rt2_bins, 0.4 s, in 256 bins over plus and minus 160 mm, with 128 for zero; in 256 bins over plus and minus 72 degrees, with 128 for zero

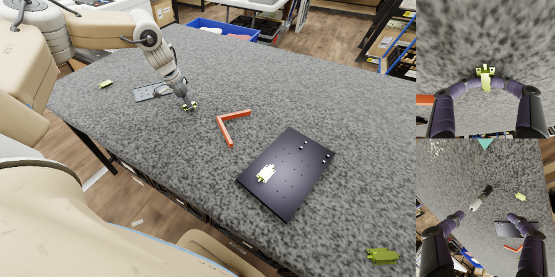R 393 -369 312, 34 1 -94, -82 50 -29, 80, tips 0 -49 146, 0 48 146. L 509 386 3, 28 -17 -94, 53 85 0, 10, tips 0 14 129, 0 -12 130. Base. Head 33 51. Camera 102 41 459, 53 34 -78, 54 -84 0

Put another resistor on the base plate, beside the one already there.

0 128 128 128 128 128 128 92 128 128 128 128 128 128 128 127 132 128 128 128 255 128 128 128 128 128 128 128 128 128 128 128
